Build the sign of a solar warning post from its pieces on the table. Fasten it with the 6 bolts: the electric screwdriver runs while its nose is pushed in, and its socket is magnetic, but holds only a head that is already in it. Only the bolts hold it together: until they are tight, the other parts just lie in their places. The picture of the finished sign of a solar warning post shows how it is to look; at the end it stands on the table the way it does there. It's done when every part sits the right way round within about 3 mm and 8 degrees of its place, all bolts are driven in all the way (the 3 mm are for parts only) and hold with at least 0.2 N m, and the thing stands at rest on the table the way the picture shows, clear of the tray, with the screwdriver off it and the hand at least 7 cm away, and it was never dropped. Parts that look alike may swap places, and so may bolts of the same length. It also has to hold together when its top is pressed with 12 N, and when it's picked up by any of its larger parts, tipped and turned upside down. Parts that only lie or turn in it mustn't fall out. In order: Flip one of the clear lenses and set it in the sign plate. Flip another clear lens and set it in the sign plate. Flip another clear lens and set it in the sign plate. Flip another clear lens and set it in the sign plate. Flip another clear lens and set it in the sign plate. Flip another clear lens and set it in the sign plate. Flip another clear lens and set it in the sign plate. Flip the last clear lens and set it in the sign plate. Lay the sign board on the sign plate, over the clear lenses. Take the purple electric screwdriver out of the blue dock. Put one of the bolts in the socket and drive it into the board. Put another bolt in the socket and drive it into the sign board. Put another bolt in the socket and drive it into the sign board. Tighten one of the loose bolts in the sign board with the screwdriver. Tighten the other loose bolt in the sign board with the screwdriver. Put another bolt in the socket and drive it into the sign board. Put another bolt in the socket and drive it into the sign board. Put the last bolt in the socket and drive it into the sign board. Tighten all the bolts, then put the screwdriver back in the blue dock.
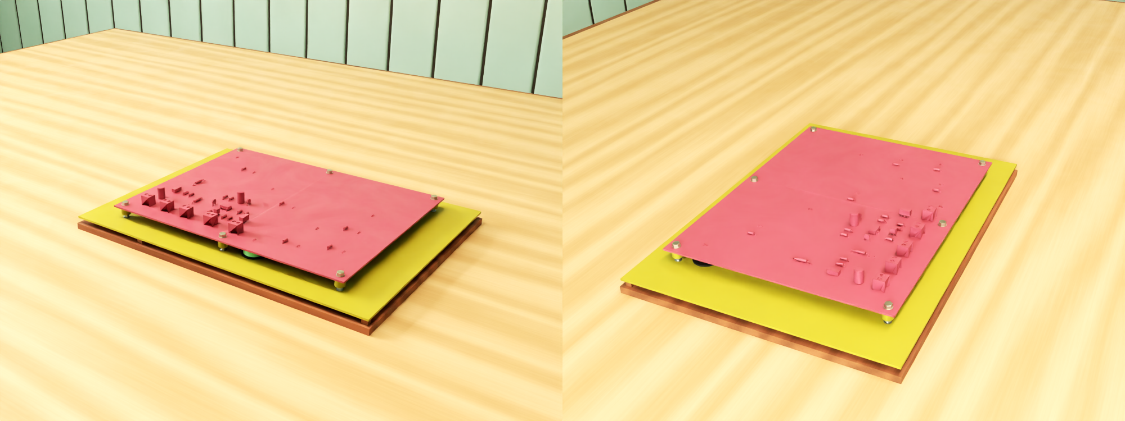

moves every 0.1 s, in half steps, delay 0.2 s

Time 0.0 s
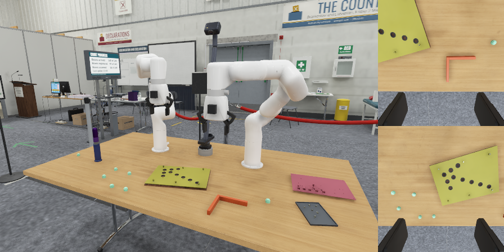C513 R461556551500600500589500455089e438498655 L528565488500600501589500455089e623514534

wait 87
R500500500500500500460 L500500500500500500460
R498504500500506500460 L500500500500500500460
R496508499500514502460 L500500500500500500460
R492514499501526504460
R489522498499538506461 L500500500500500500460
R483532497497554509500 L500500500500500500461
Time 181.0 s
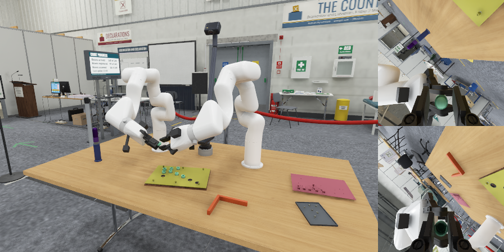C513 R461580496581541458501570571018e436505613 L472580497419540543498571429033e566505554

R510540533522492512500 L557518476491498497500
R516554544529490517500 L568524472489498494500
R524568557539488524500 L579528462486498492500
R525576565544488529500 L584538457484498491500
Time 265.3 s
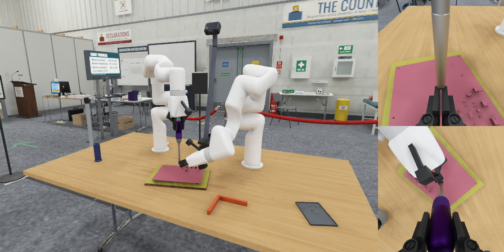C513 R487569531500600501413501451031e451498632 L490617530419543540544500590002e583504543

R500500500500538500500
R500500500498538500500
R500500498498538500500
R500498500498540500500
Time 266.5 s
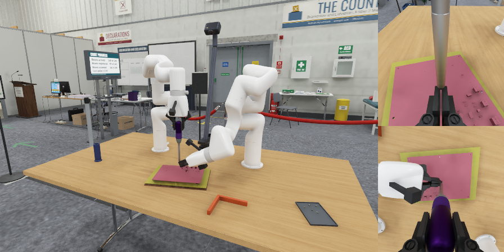C513 R486569531500600500405500531031e451498632 L490617530419543540544500590002e583504543

hold
hold
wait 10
R500500500500490500500
R500500500500476500500
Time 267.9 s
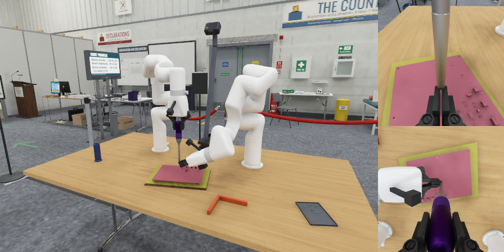C513 R487569531500600500407500536031e451498632 L490617530419543540544500590002e583504543

R500500500500464500500
R500500500498462500500
R500500500498460500500
R500500500498462500500
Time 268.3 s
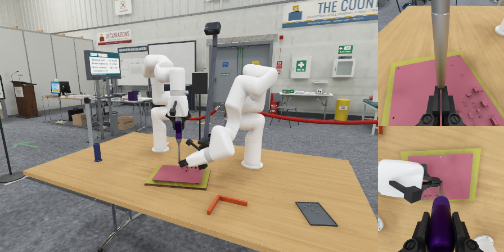C513 R487569531500600500401500515031e451498632 L490617530419543540544500590002e583504543

R498500498500462500500
R498500498500462500500
R500500500498460500500
R500498500498462500500
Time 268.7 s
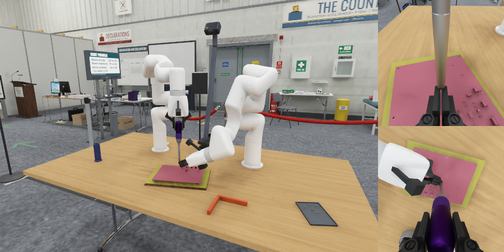C513 R486569531501600501401501487031e451498632 L490617530419543540544500590002e583504543

R500498500498462500500
R500500498500462500500
R500498500498462500500
R500498498498462500500
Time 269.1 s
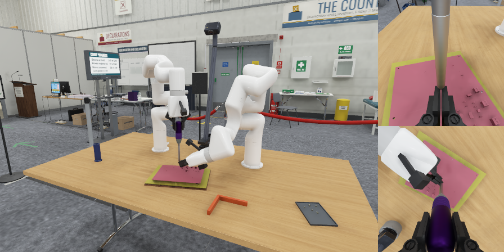C513 R486569531501600500410501457031e451498632 L490617530419543540544500590002e583504543

R500498500498460500500
R500498498500460500500
R500498500498460500500
R500500498498462500500
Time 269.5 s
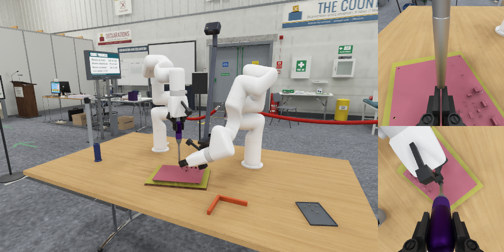C513 R486569532501600500423501436031e451498632 L490617530419543540544500590002e583504543

R500500500498462500500
R500500498500462500500
R500500500498470500500
hold
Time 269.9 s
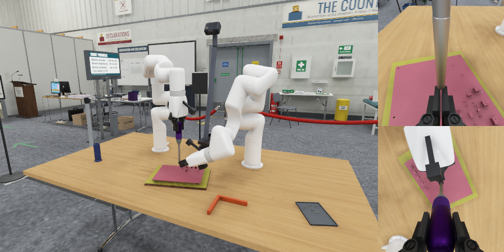C513 R486569531501600501446501416031e451498632 L490617530419543540544500590002e583504543

R500500500498496500500
hold
hold
hold
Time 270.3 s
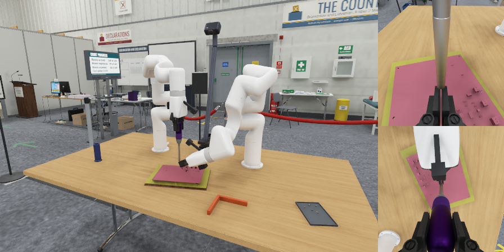C513 R486569531501600501449501414031e451498632 L490617530419543540544500590002e583504543

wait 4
L500500500500500500514
L500500500500500500505
hold
hold
R502496500
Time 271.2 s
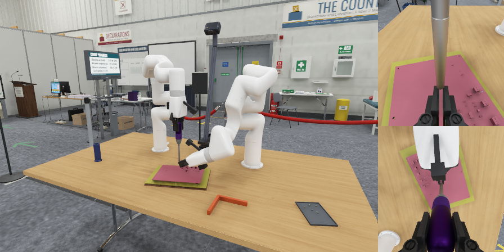C513 R486570531500600500449500414031e451498632 L490617530419543540544500590015e583504543

hold
L504500497
R500494500 L511500494
R500488500 L518500489
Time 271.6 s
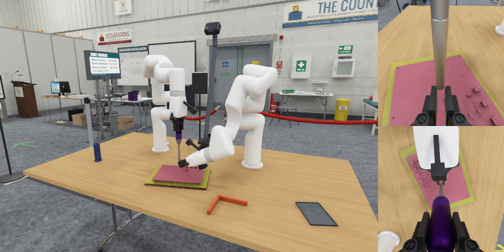C513 R486569531501600500449500414031e451498632 L490617530419543540544500590011e583504543

R500478500 L526500487
R500474500 L522500488
R500476500 L513500494
R500484500
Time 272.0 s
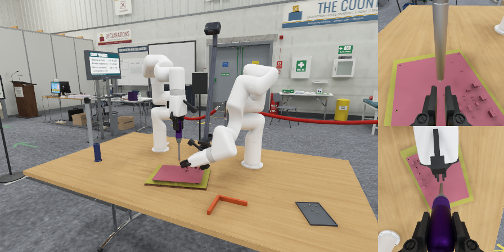C513 R486567531501600500449500414031e451498632 L494617528419543540544500590011e585503544

hold
hold
hold
hold
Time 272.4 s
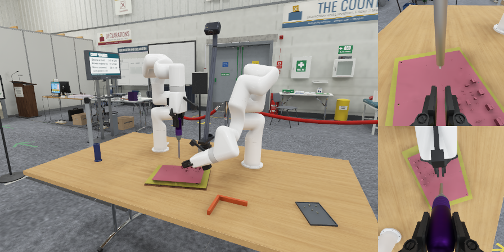C513 R486564531501600500449500414031e451498632 L495617527419543540544500590011e585503544

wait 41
R493500497 L506500497
R484504493 L513500492
R467510485 L528500485500498498500
R456516479 L539498481501498496500
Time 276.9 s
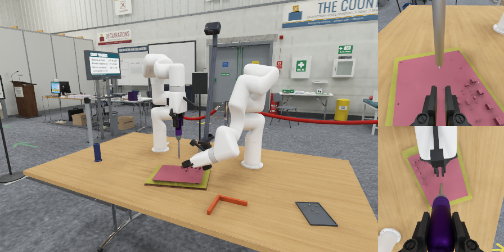C513 R485565531501600500449500414031e451498632 L496617527419543540544500590011e585503544

R438518470500500498500 L556494472503494493500
R422520463 L569490464504492489500
R414524458 L582484455505488483500
R414532462 L589482454508484476500
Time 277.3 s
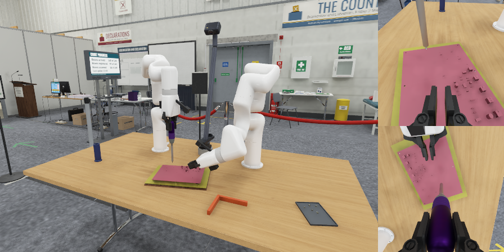C513 R471569524502600500449501414031e450499629 L508616520420547537540495592011e587501549

R425538468500500498500 L593482451507482472500
R436540472 L597486451509480472500
R458540481 L596488447507478472500
R473536486 L600490444509476470500
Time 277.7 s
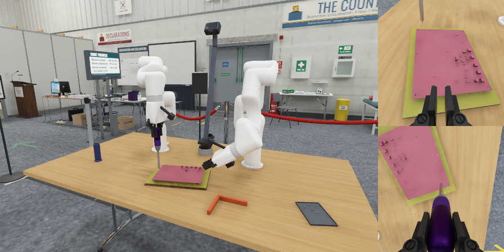C513 R458576518503600500449502414031e448500624 L525613512425558530527486595011e589498562

R485526495 L598492446507476472500
R494516499 L600496444505474473500
R500506498 L602500446506474475500
L600500446506474475500
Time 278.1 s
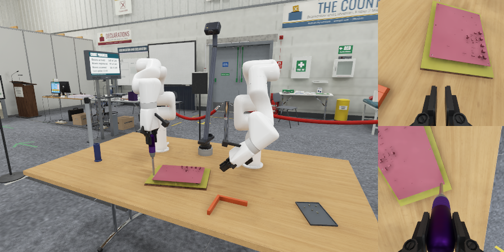C513 R454582516503600500449501414031e448501622 L548611500434572520503477597011e590497568

L601500448504472475500
L603500448504470475500
L599500448502472475500
L597500449502470477500
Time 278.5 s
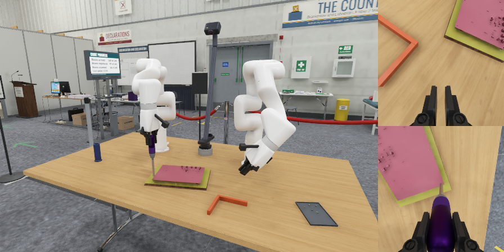C513 R454583516502600500449501414031e448501621 L566611490442581511482475595011e592497568

L598500446500470478500
L601506448500468478500
L599512448498468478500
L595516449499468480500
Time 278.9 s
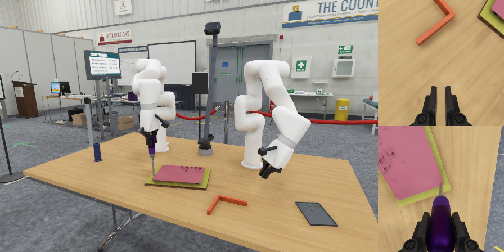C513 R454583516502600500449501414031e448501621 L587612480454589501459478588011e594497565

L595524451497468480500
L595530451497468480500
L591536452495468483500
L589540450493466483500
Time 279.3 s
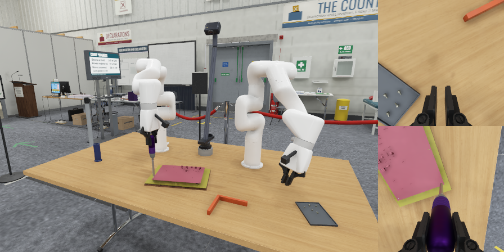C513 R454583516502600500449501414031e448501621 L606616470468594491438486577011e598498558

L580542456493468485500e535516453
L570542461494474487500
L558538470494480491500
L537532479495486493500
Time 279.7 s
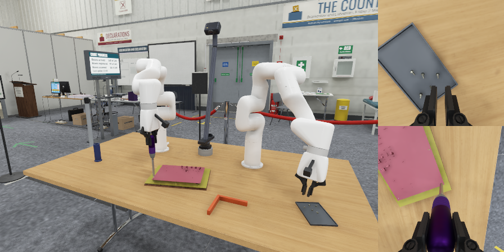C513 R454583516502600500449501414031e448501621 L624624461480596482421495562011e605502548

L520522488497492494500
L505516495
L500508498
hold
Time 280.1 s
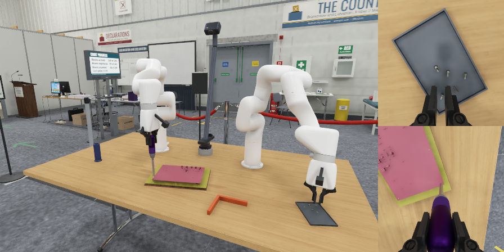C513 R454583516502600500449501414031e448501621 L629629458485597479417499556011e608504543

hold
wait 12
R500502502
R500504502
R498506500
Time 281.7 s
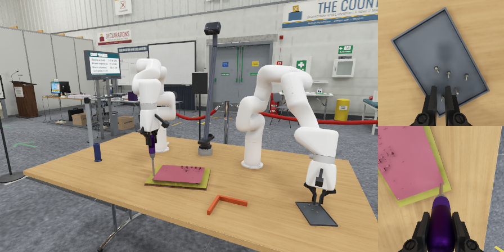C513 R454583516502600500449501414031e448501621 L629630458485597479417500556011e608504543

R498504498
R498504500
hold
hold
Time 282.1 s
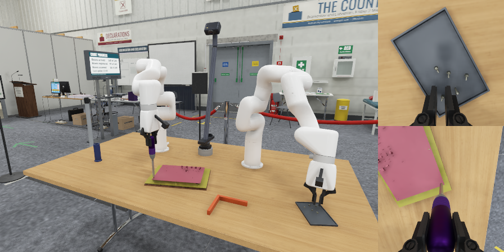C513 R454584516502600500449501414031e448501621 L629630458485597479417500556011e608504543

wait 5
R500498498
hold
R500498498
hold
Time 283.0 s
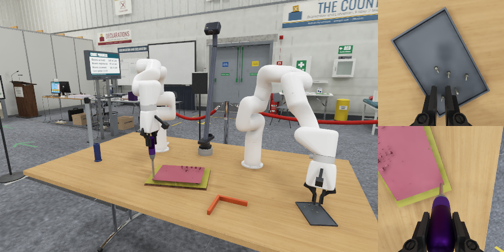C513 R454584516502600500449501414031e448501621 L629630458485597479417500556011e608504543

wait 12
R500500502
hold
hold
R500496498
hold
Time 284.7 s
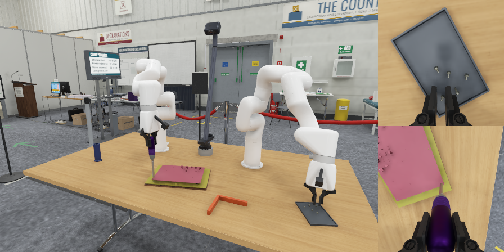C513 R454584516502600500449501414031e448501621 L629630458485597479417500556011e608504543

hold
hold
R500500500
R500502500
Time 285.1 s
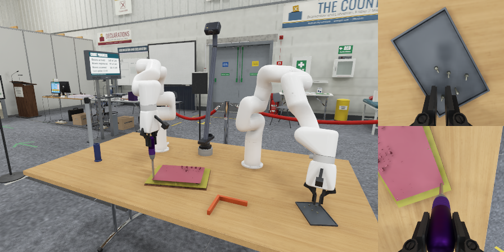C513 R453584516502600500449501414031e448501621 L629630458485597479417500556011e608504543

R500504502
R500504502
R500502500
hold
R500502500
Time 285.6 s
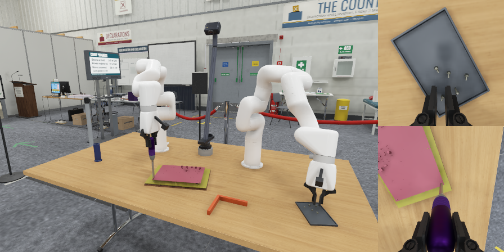C513 R454585516502600500449501414031e448501621 L629630458485597479417500556011e608504543

hold
hold
R500500500
hold
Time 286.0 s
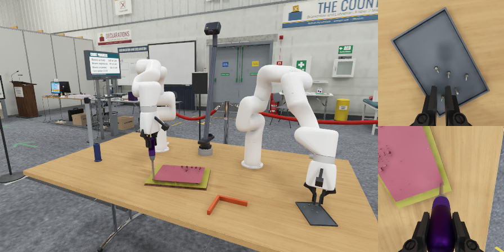C513 R454586516502600500449501414031e448501621 L629630458485597479417500556011e608504543

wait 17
R498500498
hold
R495500497
hold
R496498499
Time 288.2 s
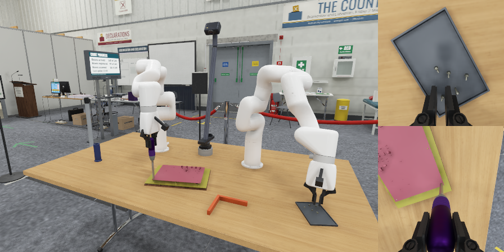C513 R453586516503600500449502414031e448501620 L629630458485597479417500556011e608504543

R496498499
hold
R502498500
hold
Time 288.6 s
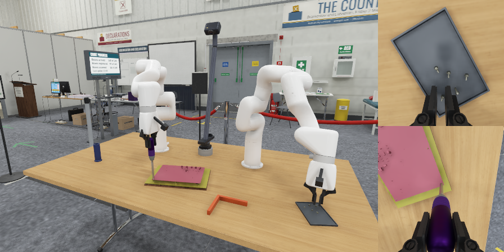C513 R453586516503600500449502414031e448502620 L629630458485597479417500556011e608504543

hold
hold
hold
hold
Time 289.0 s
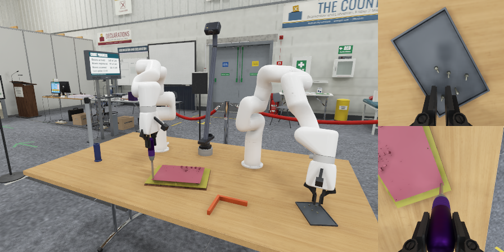C513 R453586516502600500449501414031e448501620 L629630458485597479417500556011e608504543

hold
hold
Re490500500
hold
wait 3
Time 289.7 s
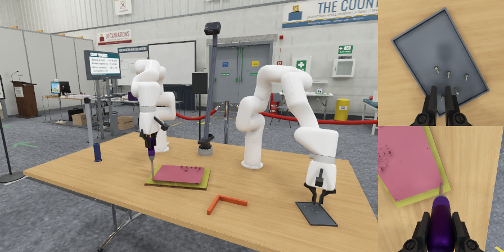C513 R453586516502600500449501414031e447501620 L629630458485597479417500556011e608504543

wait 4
R502500500
R504500497
hold
R502500500
hold
R500500502
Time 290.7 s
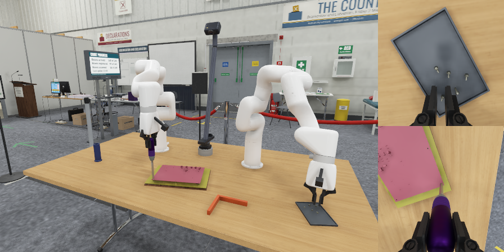C513 R453586516502600501449502414031e447502620 L629630458485597479417500556011e608504543

R500500502
hold
R500500502
R498500502
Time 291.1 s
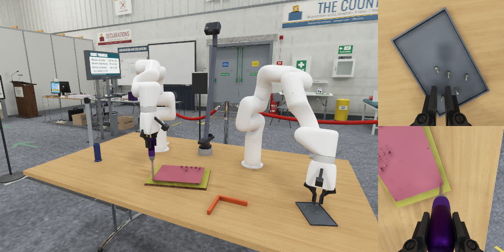C513 R453586516502600500449501414031e447501621 L629630458485597479417500556011e608504543

hold
R498500498
R498500498
hold
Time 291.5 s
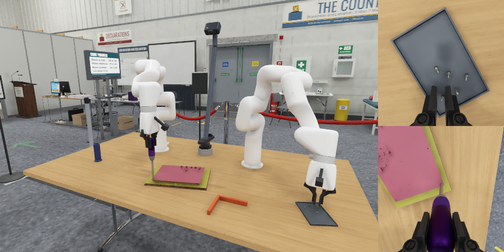C513 R453586516502600500449501414031e447501621 L629630458485597479417500556011e608504543

R498500498
hold
R499500496
hold
